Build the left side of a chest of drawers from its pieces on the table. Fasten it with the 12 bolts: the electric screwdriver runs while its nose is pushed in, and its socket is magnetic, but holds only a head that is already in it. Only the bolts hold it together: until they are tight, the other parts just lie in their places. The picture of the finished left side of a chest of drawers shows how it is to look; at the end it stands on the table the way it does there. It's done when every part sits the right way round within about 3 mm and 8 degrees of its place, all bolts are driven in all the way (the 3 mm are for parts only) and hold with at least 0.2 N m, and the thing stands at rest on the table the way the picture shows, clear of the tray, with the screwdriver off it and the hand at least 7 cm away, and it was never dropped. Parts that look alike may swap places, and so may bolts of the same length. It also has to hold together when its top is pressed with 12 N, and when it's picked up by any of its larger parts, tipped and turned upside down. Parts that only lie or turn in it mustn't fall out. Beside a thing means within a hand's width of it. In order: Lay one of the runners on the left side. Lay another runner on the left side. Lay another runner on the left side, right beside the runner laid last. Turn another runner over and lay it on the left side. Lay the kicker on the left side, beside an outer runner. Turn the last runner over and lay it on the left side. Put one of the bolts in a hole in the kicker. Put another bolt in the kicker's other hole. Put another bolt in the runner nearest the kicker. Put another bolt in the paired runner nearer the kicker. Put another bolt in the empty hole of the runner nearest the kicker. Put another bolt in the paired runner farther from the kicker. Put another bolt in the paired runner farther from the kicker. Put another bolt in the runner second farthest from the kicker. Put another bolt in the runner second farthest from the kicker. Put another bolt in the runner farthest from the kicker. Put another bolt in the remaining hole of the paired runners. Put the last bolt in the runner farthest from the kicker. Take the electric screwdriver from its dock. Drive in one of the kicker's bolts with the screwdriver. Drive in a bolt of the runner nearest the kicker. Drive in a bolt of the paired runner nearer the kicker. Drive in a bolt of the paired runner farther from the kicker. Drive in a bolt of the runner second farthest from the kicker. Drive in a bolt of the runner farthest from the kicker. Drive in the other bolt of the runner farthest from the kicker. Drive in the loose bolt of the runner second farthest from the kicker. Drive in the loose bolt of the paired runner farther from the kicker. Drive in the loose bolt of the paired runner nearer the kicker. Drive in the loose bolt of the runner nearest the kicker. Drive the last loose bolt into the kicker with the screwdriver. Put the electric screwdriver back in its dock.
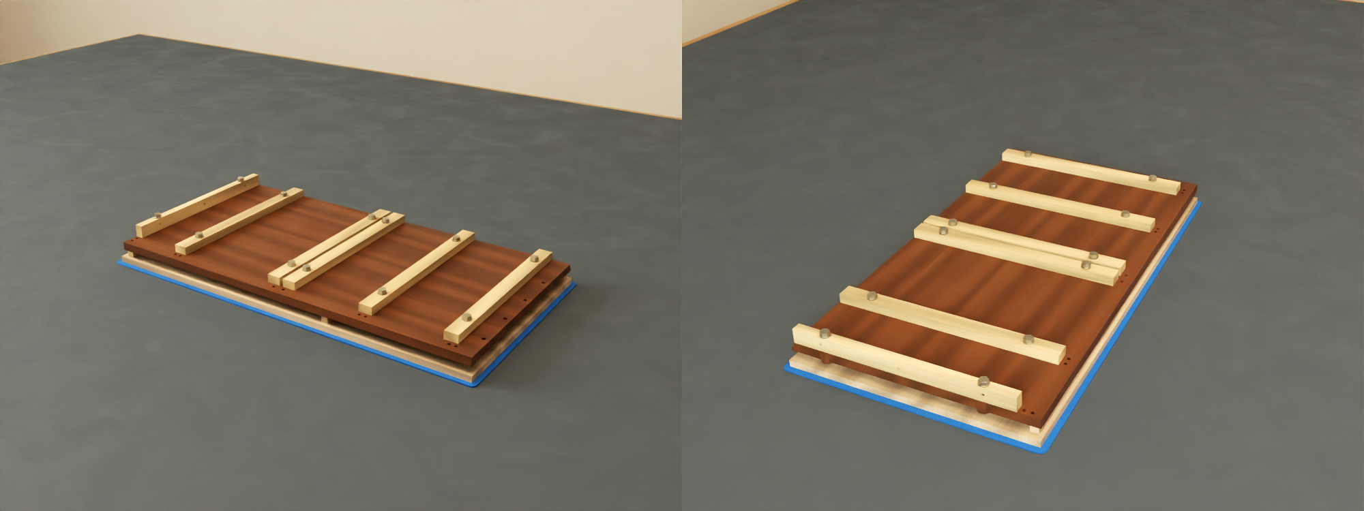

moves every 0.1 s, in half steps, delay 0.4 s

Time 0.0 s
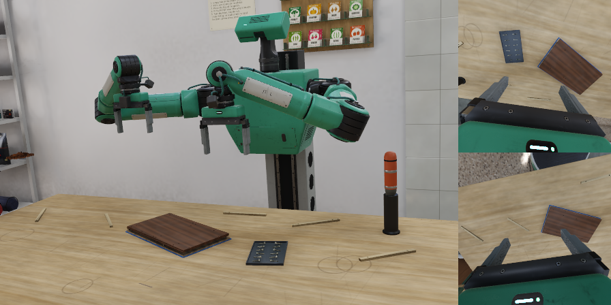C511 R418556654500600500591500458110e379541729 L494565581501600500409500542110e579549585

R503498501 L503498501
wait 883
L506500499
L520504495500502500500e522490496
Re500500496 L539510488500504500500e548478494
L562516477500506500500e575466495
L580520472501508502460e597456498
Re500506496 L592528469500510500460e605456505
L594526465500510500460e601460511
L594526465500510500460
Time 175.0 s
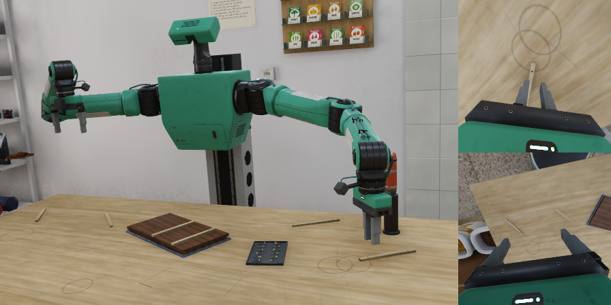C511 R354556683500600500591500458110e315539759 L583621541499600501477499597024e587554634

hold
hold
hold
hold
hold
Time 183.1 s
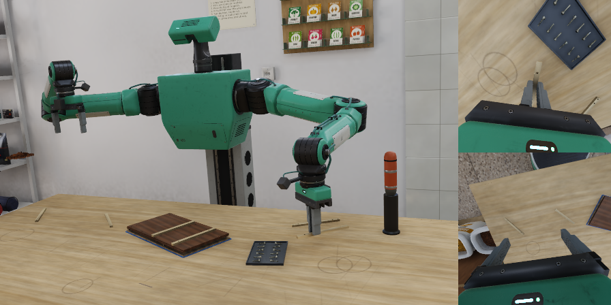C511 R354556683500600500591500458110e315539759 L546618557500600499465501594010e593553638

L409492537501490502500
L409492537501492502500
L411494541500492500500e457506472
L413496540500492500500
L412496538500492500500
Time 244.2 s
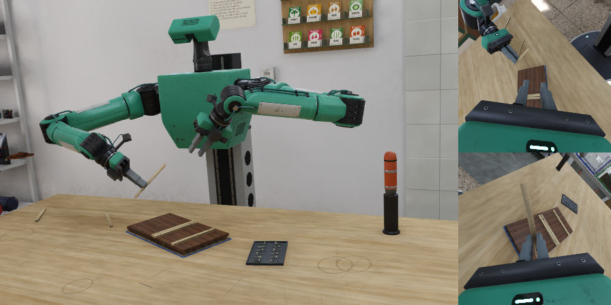C511 R426598633573565479525446420010e329555719 L470572627442576528579546541025e590547635

R495522494505492533500e536460451 L553486477483500466500
R495522494505492533500 L553484477483500466500
R495524494505492533500 L554486478483500466500
R494528492503492534500 L547488482485500469500
R494528492503492534500 L537488484488500475500
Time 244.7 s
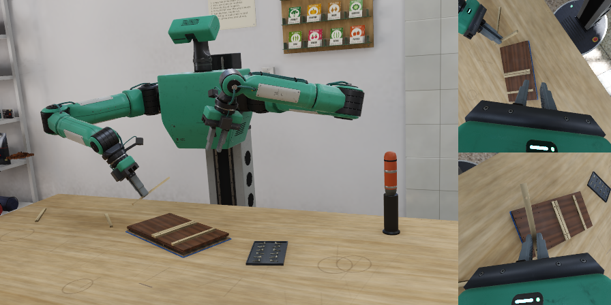C511 R425606631550586490546464419010e336544705 L485569620469594515590524535025e589541634

R495532494503492534500 L522492491492500484500
R495538494503492534500
R496536495501494526500
R497530499501496515500
R498520501501498506500
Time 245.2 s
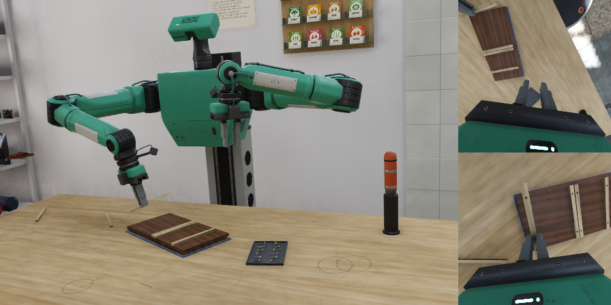C511 R424613628521598497560485421010e347536693 L498566614498600501594502534025e587535633

R498506501499500503500
hold
hold
hold
hold
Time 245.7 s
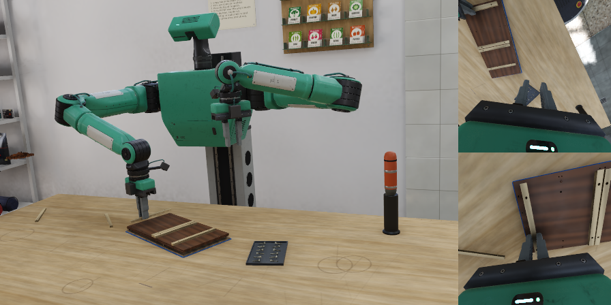C511 R423622627500600500566500424010e357536685 L499566613500600500594500534025e587535632

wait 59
R499502503
R500512504502500499500
R500518504
R499514503
R499508503
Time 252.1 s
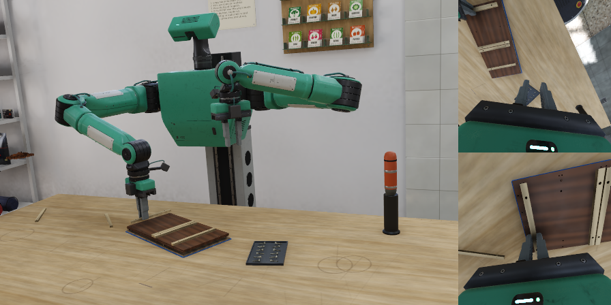C511 R423622627500600500565500424010e357536685 L499566613500600500594500534025e587535632

hold
R499500503500500500515
R499500503500500500509
hold
hold
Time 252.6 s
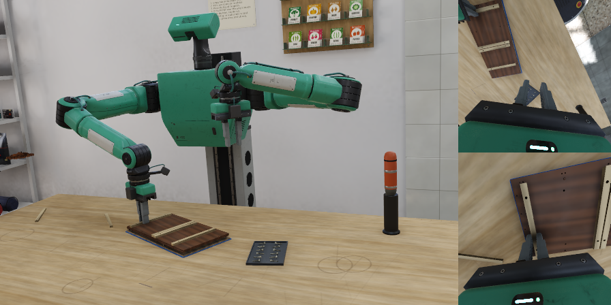C511 R423626627500600500565500424010e357538685 L499566613500600500594500534025e587535632

hold
hold
hold
hold
hold
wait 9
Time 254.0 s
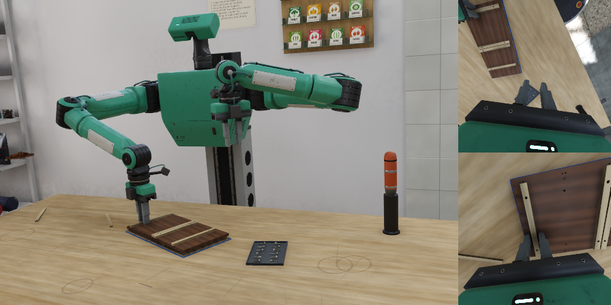C511 R423626627500600500565500424019e357538685 L499566613500600500594500534025e587535632

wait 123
R499488503
R498472501
R492460506500492500500
R480452514500482500505
R473454518500474500500
R469468519500468500500
R468480520500464500500
R466486521500464500500
